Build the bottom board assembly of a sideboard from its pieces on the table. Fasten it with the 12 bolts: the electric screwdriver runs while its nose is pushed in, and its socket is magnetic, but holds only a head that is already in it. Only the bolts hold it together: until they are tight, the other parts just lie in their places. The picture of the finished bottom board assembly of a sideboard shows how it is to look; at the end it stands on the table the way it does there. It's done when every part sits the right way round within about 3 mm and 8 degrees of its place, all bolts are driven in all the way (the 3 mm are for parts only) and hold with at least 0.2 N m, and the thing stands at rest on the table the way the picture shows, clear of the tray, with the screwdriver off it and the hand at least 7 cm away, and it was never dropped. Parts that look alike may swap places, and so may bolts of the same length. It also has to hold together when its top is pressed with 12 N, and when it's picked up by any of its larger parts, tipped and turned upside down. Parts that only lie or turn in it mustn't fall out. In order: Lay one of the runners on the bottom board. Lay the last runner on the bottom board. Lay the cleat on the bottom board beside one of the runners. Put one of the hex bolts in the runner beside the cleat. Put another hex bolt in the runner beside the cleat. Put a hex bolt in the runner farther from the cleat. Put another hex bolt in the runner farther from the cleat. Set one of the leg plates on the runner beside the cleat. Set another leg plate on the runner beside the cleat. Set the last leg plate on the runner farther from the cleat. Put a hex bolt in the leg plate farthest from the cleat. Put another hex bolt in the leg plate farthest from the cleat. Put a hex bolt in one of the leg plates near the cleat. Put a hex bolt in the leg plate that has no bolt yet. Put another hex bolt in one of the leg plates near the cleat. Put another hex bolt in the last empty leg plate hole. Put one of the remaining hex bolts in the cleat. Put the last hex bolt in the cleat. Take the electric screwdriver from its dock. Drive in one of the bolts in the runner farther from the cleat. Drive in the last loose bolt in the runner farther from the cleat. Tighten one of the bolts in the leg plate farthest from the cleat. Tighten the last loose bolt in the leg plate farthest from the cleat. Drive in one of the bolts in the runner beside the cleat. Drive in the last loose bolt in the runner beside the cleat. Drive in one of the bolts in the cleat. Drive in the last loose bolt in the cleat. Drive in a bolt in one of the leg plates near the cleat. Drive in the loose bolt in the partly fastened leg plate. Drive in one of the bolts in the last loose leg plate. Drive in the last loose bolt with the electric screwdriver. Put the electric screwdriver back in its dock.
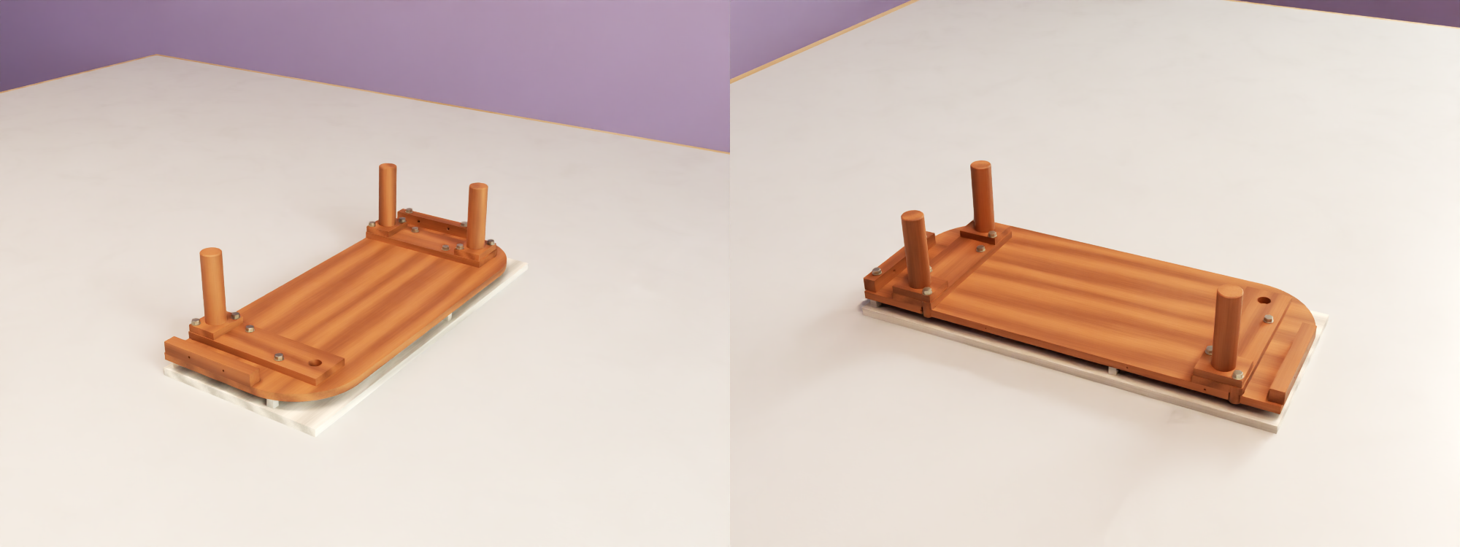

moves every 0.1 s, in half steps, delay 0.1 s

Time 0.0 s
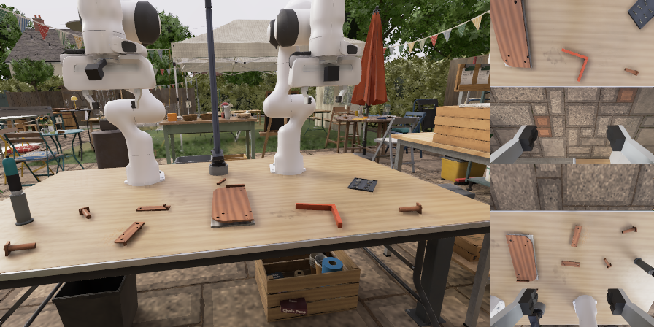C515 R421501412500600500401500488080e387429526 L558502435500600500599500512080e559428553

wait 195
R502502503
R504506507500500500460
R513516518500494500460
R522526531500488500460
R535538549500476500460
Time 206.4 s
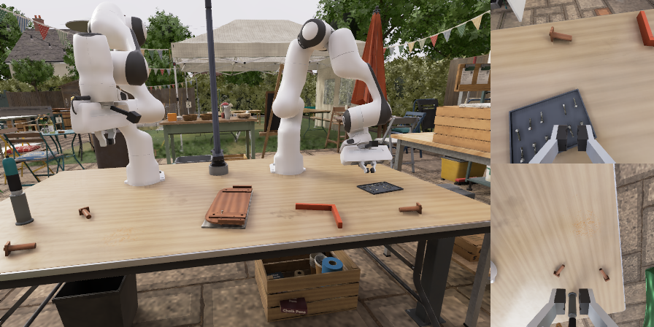C515 R401527434500600500484500401015e376427540 L630575498501569428400502500011e588434550

L518520552492482502500
L509512536497492502500
R500500500 L505508520
hold
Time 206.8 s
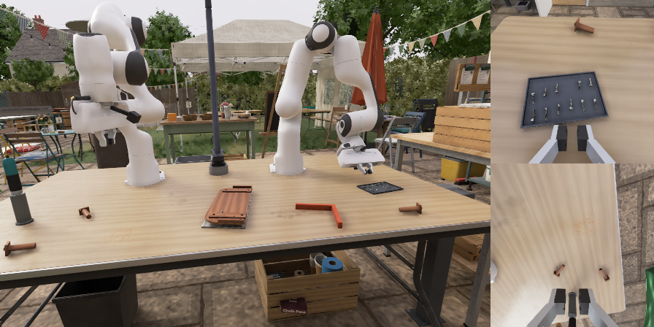C515 R401527434500600500484500401015e376427540 L634579509512564424401500484011e594436553

L501502502
hold
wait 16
L499502498
L500504496
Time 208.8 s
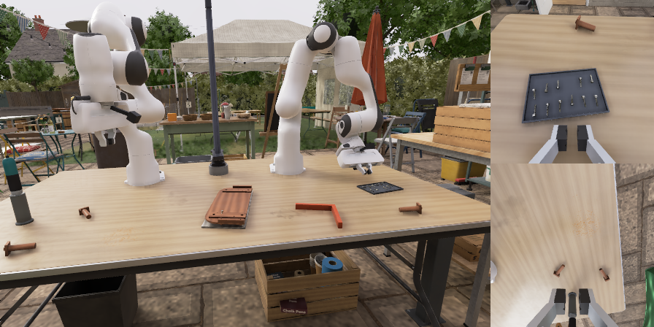C515 R401527434500600500484500401015e376427540 L634580510512564424401499484011e595436553

L501512486500498500500
L504520475502496499500
L504528466502496499500
L504528463500496500500
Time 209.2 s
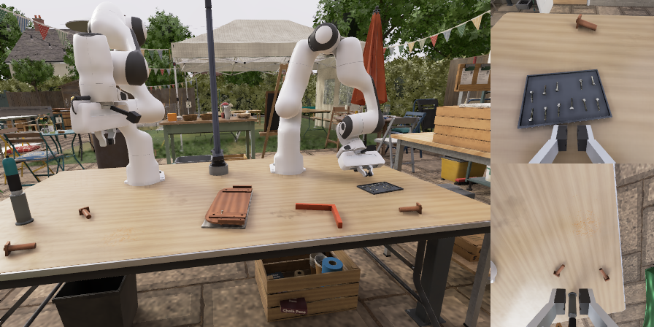C515 R401527434500600500484500401015e376427540 L634582507513564424401500483011e597438551

L503526469
L503520477
L503514485
L500508488
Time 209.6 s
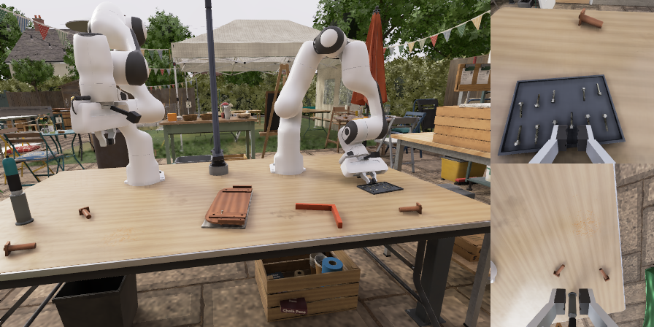C515 R401527434500600500484500401015e376427540 L635588501514564425402500481011e602442547

L501504493
L503502496
hold
L500500500500500500489
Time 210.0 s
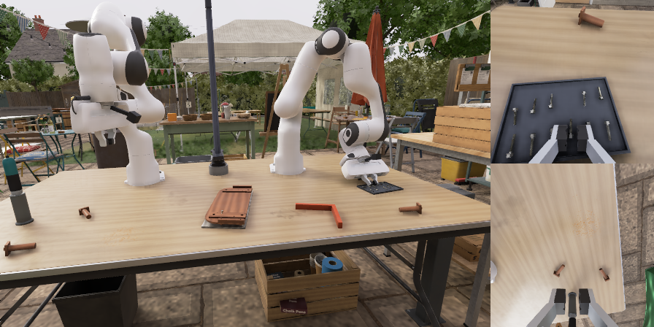C515 R401527434500600500484500401015e376427540 L635589499514564425402500481011e604444545

hold
hold
hold
hold
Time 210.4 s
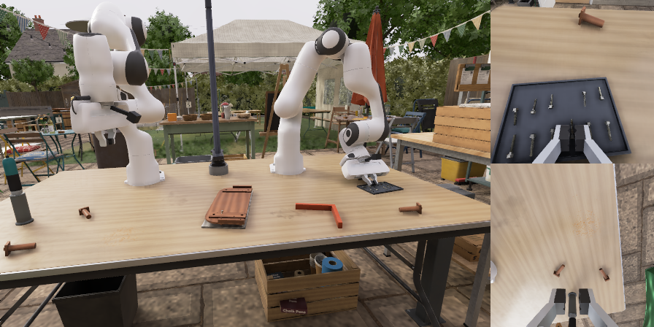C515 R401527434500600500484500401015e376427540 L635589499514564425402500481006e604444545

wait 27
L502496499
L502492499
L500482500
L493472499502500499500
L484458493501502497500
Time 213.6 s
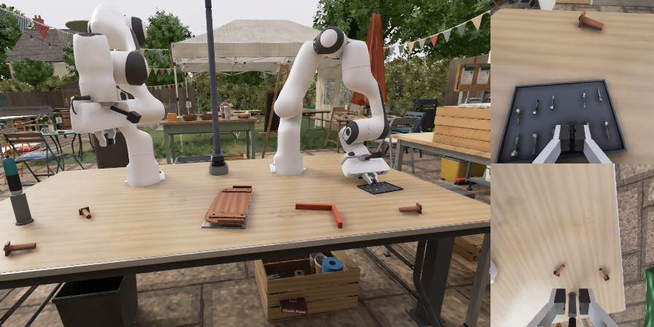C515 R401527434500600500484500401015e376427540 L635586499514564425402500481006e602442546

L471452484500508496500
L458452478500516491500
L446456473500526484500
L438460468501538477500
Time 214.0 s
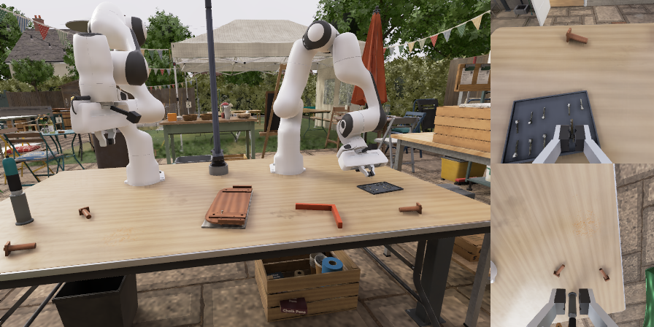C515 R401527434500600500484500401015e376427540 L628577495512564424401505489006e591436548

L435466466500548472500
L436472467498554469500
L435476470496556468500
L434478468495556466500
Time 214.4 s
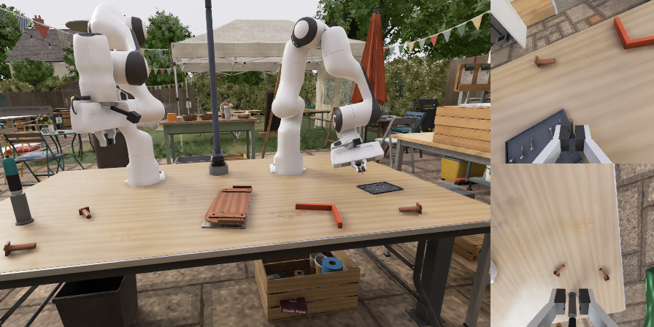C515 R401527434500600500484500401015e376427540 L615570489498563422406526523006e581431550

L434482468495556466500
L434484468493556467500
L435486470491556468500
L435486470491554468500
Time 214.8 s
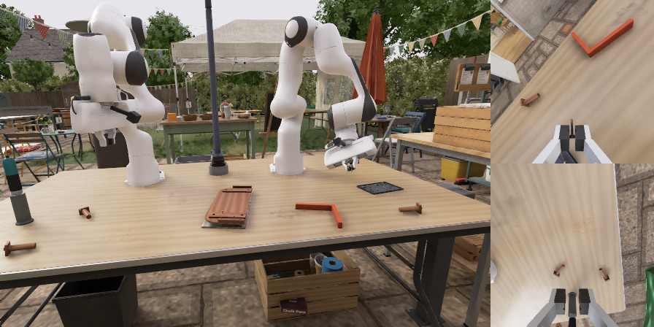C515 R401527434500600500484500401015e376427540 L601566482482562423432549555006e574430551

L436488472489554467500
L434490473489556467500
L434490473487556468500
L436492472486556471500
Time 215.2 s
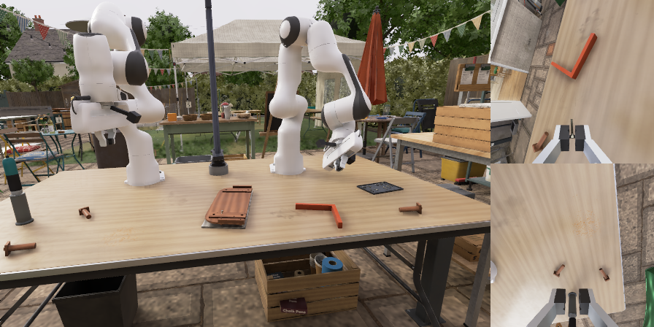C515 R401527434500600500484500401015e376427540 L588564476467562429473565570006e569429550

L438492471486556471500
L437494469484556472500
L437492469483556470500
L435494470482558471500
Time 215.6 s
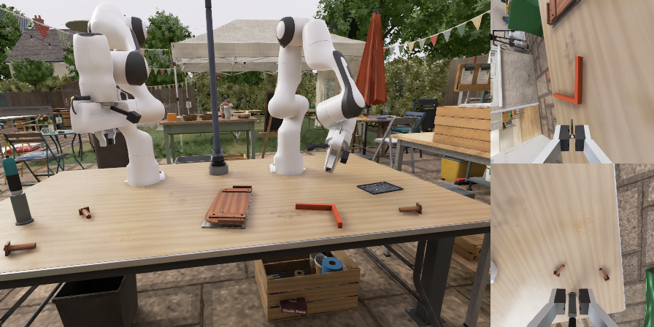C515 R401527434500600500484500401015e376427540 L575562469453564439517574565006e567429549

L435494470480558472500
L436496467479558475500
L437496469479558475500
L435498470479560475500
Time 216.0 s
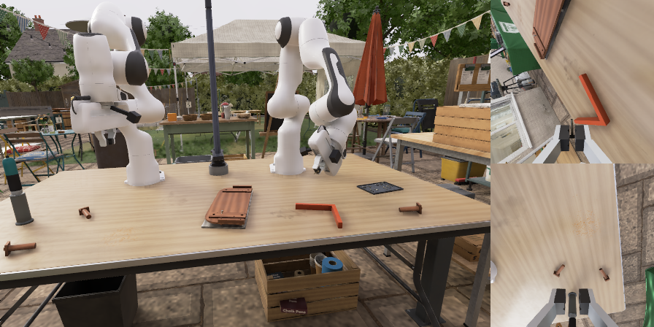C515 R401527434500600500484500401015e376427540 L561561463443567452555574538006e566430546

L434500473477560476500
L434502473478560478500
L437502473477558479500e509510475
L437500473477558479500
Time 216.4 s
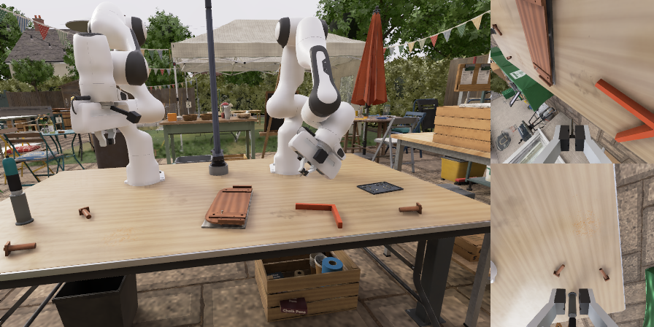C515 R401527434500600500484500401015e376427540 L548561457437571468576565497006e565431541

L437498473476560481500
L436502472477560483500
L439506473477558483500
L439506473475558484500
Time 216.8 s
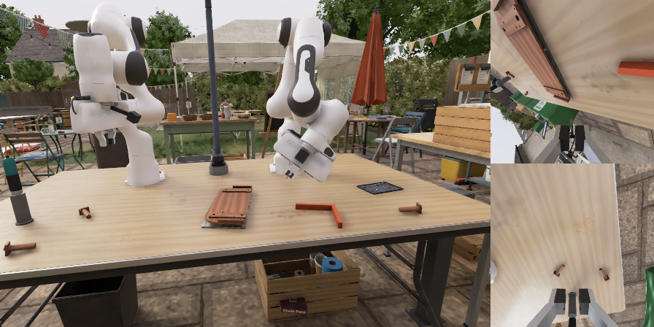C515 R401527434500600500484500401015e376427540 L535561451437576484573550453006e567434535

L439506473476560486500
L439508473476560486500
L441506473477560488500
L441504473477560488500
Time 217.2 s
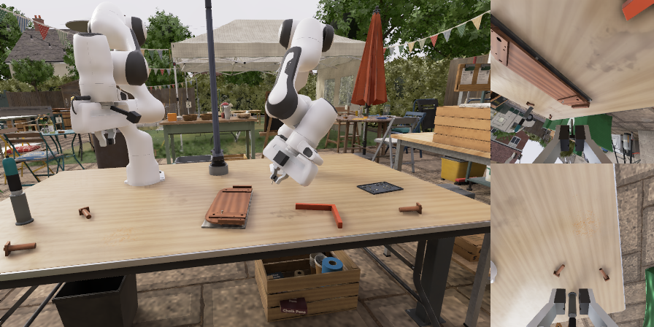C515 R401527434500600500484500401015e376427540 L522563445441581497548532418006e567438527

L444506474478558489500
L444508474478558489500
L446510473479558491500
L442510475481556490500
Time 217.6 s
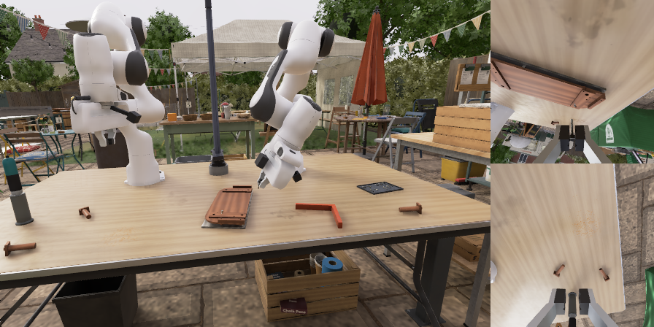C515 R401527434500600500484500401015e376427540 L510564439450586509510515402006e565443519

L441514473482550492500
L440520472485540494500
L443526472489528497500
L453532478494516497500
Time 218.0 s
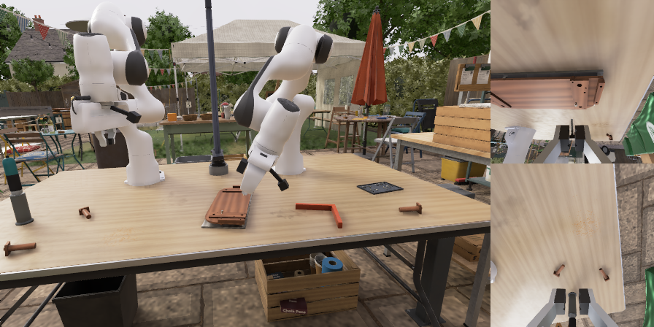C515 R401527434500600500484500401015e376427540 L498568434458590515476505403006e561450511

L463532484496506497500
L479530491498502501500
L492522493
L500512496
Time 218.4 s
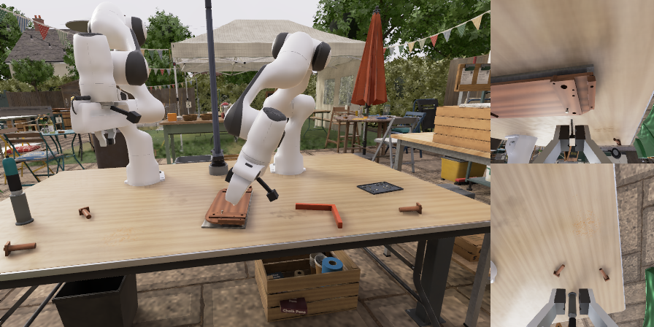C515 R401527434500600500484500401015e376427540 L492574431460590515470503405006e557456505

L500504500
hold
hold
L500500500499500498500
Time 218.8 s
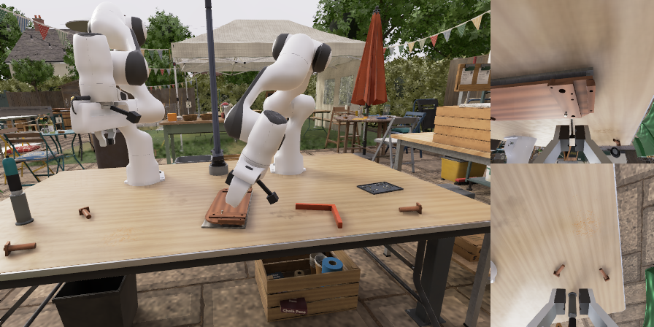C515 R401527434500600500484500401015e376427540 L492575430460590515471503404006e557457504

hold
hold
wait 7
L500504500
L500510500498500501500
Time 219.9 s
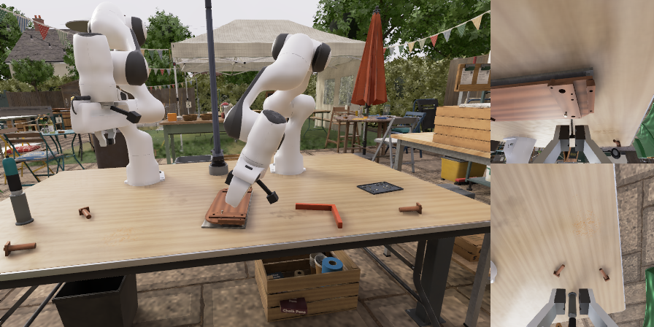C515 R401527434500600500484500401015e376427540 L492575430460591515471502404006e557457504

L498520501497500502500
L498528501496500500500
L499530503496500500500
L501522502
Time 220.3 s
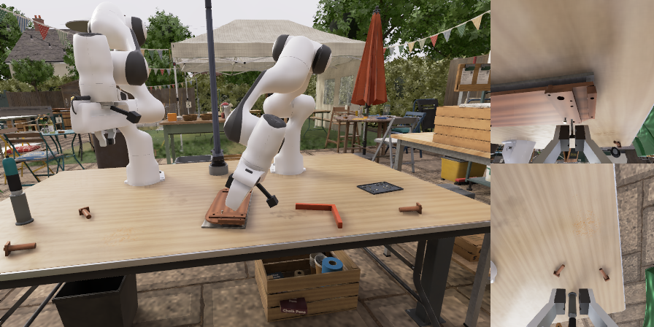C515 R401527434500600500484500401015e376427540 L491579431460591513470501404006e557459503

L502516499
L502510499
hold
L500502500
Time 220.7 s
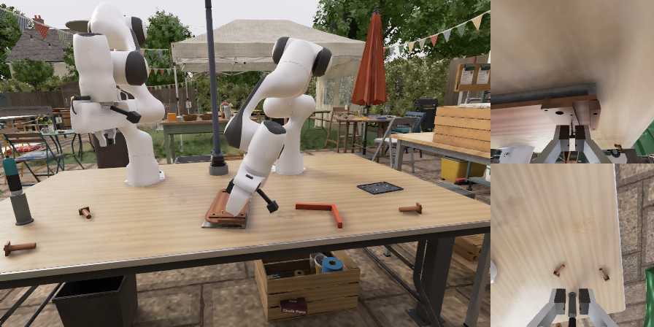C515 R401527434500600500484500401015e376427540 L492583431460591512470499404006e557461501

L500502500
hold
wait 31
L500502500
hold
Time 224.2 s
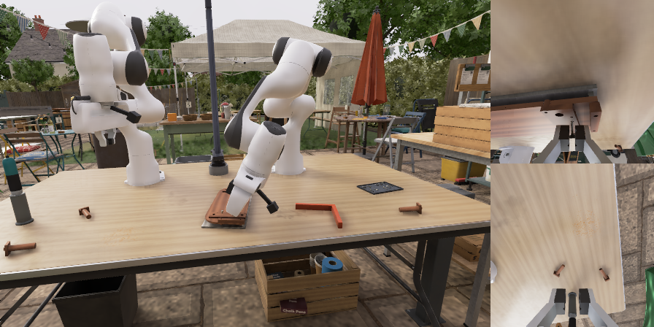C515 R401527434500600500484500401015e376427540 L492583431460591512470499404006e557461501

L499504498
hold
hold
L500500500500500500514
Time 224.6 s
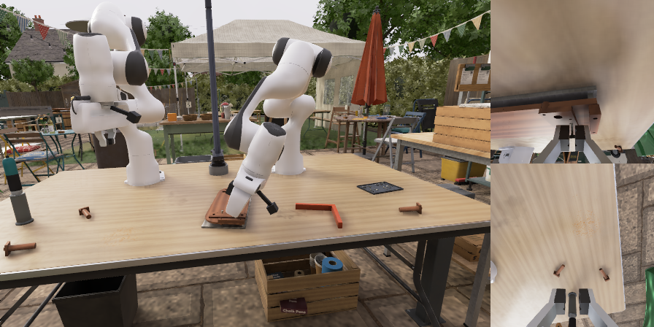C515 R401527434500600500484500401015e376427540 L491584430460591512470499404006e557462501

L500500500500500500505
hold
hold
hold
hold
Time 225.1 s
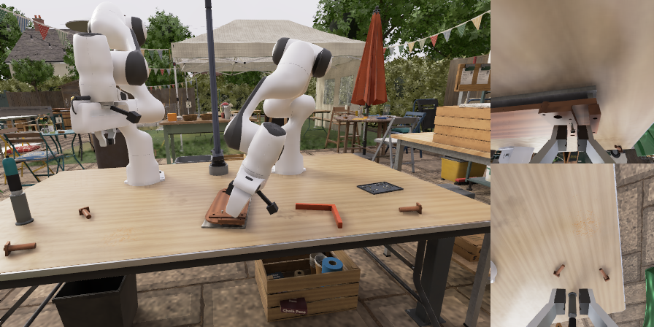C515 R401527434500600500484500401015e376427540 L491584430460591512470499404011e557462501

L500498500
L502492499
L504486500
L508478498
L508466498
L512454500
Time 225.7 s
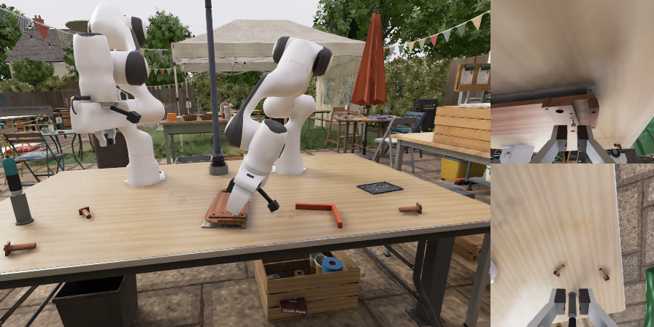C515 R401527434500600500484500401015e376427540 L492581430460591512471499404011e557460502

L520448507
L538452515504494500500
L554456522507486501500
L565466530514474501500
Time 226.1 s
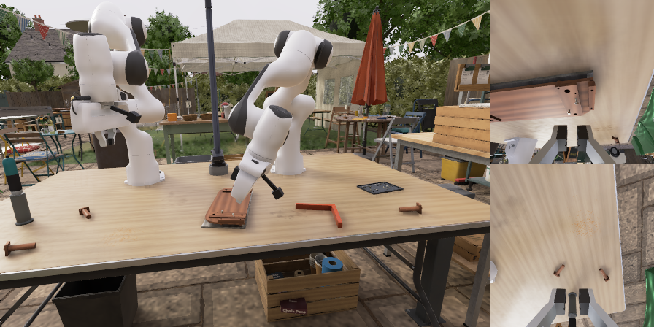C515 R401527434500600500484500401015e376427540 L497571432460591511472500404011e560453508

L570474534520460503500
L570482534524448502500
L569486533527442503500
L567490533530438504500
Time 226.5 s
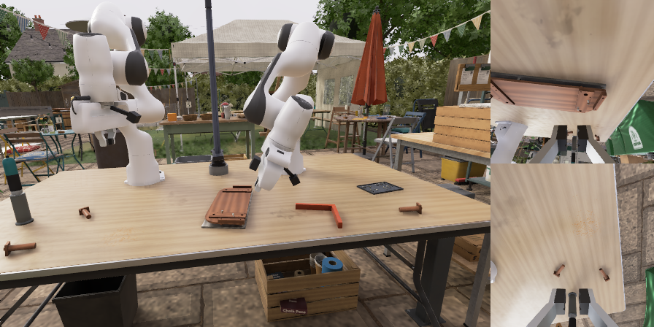C515 R401527434500600500484500401015e376427540 L511565438455589511498511401011e564445517

L569494533530436504500
L567492533530438504500
L567492533529438507500
L564492533529438507500
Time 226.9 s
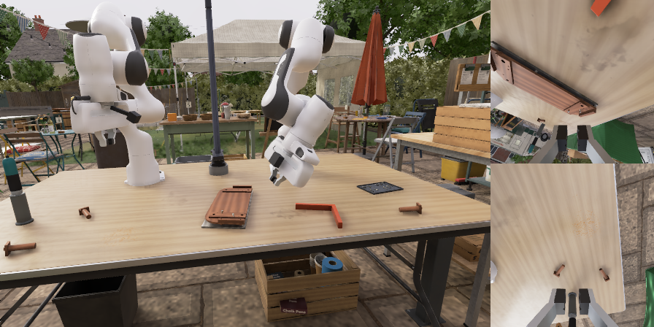C515 R401527434500600500484500401015e376427540 L525563445448585507541532414011e566439525

L564494533529440507500
L563494531527440508500
L566496532528438509500
L564498533526438510500
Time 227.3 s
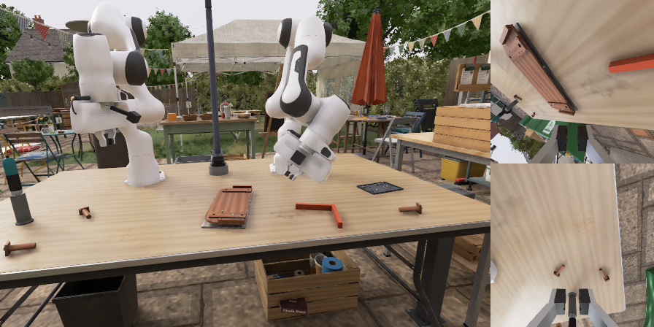C515 R401527434500600500484500401015e376427540 L538562452442582498571549449011e567435533

L564498533526440510500
L565500530527438512500
L568500531527438515500
L569500533527438515500
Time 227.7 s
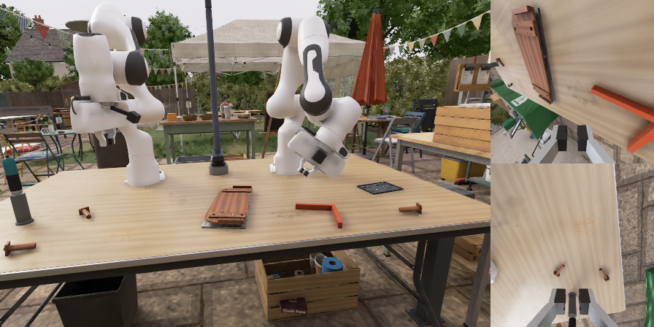C515 R401527434500600500484500401015e376427540 L551561459439578486579561495011e567432540

L569500533524438514500
L566502532522440515500
L566504532523440517500
L565504530522440520500
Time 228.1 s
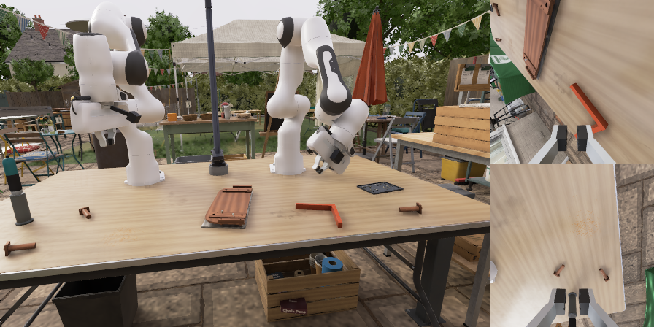C515 R401527434500600500484500401015e376427540 L566562466440574472563566540011e567430545

L567504529521440520500
L569504528520440519500
L569502528518440520500
L569504528517440522500
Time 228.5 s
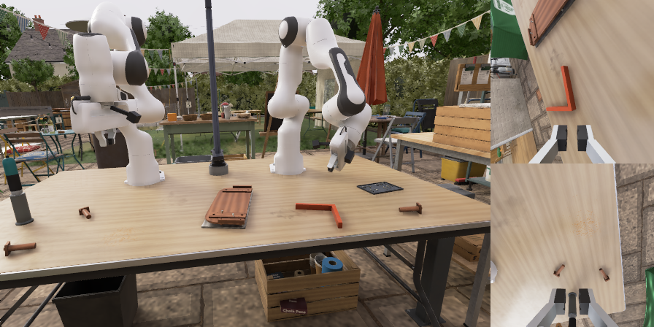C515 R401527434500600500484500401015e376427540 L580562472445571457528565571011e569430548

L569506530515440523500
L569508533515438523500
L567506533514438524500
L567508533512438525500
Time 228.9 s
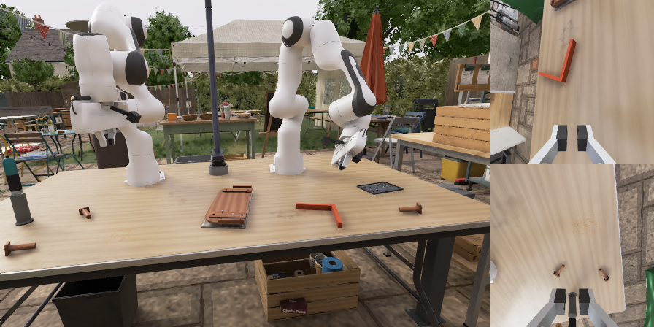C515 R401527434500600500484500401015e376427540 L594563479456569442482556581011e572429550

L569510533512438525500
L566512532510438526500
L563512531508438526500
L564514533506438527500
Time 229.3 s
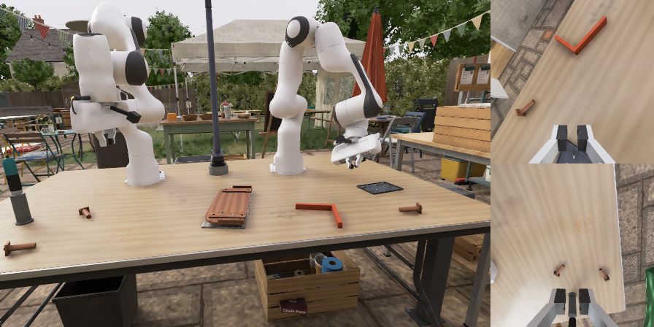C515 R401527434500600500484500401015e376427540 L608565486472567431438542566011e575430552

L566514532504440528500
L565514530503440526500
L563516531500440525500
L563520531499440526500
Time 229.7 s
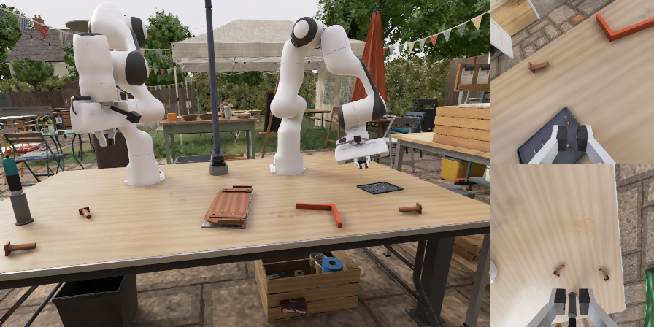C515 R401527434500600500484500401015e376427540 L621568492491565425409524532011e580431551

L566524532498442524500
L568528531498448522500
L568534531498456517500
L560534528497470511500
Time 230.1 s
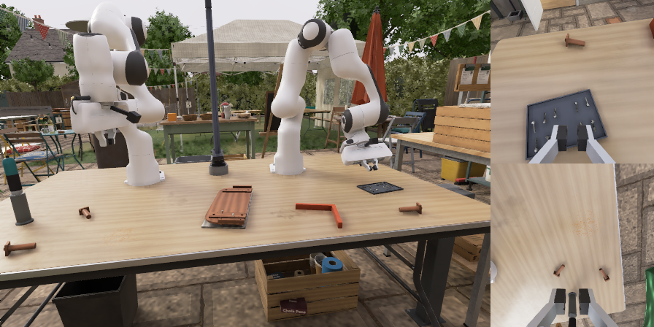C515 R401527434500600500484500401015e376427540 L635573499511565424401507492011e587434550

L549530525497482506500e546522497
L533520518499490503500
L519512510
L509504504
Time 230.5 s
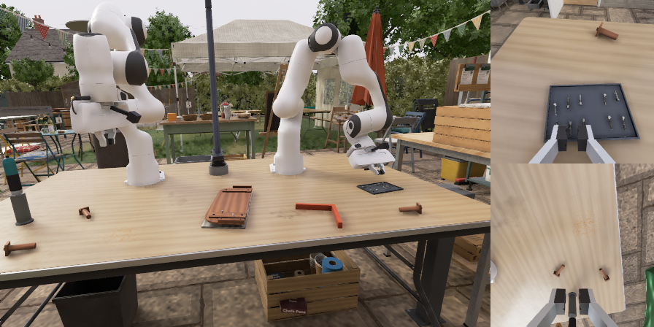C515 R401527434500600500484500401015e376427540 L645579504519564426403500475011e597438549

hold
hold
hold
hold
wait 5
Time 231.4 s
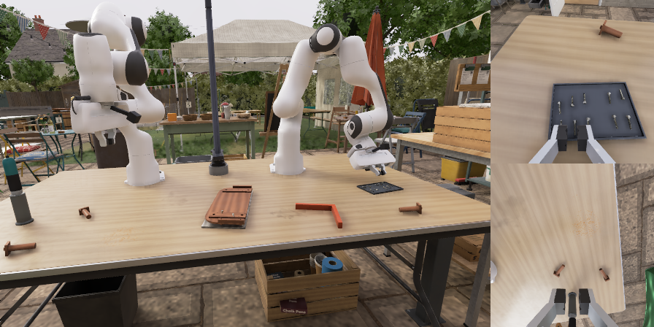C515 R401527434500600500484500401015e376427540 L646580505519565426403501475011e597439548

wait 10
L502502495
L503508489
L504518479
L507524471
L508528466498502501500
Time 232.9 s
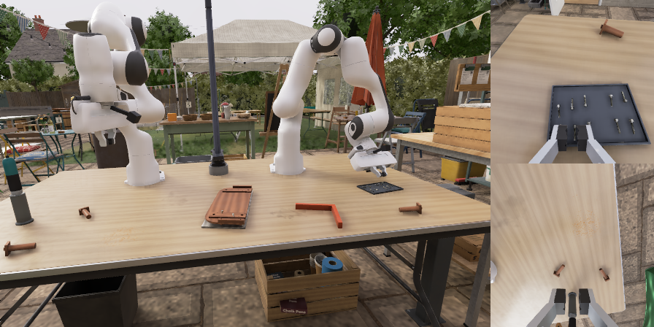C515 R401527434500600500484500401015e376427540 L647582503519565426403500475011e599440547

L507526468
L505522476500500500500
L504514482
L501510490
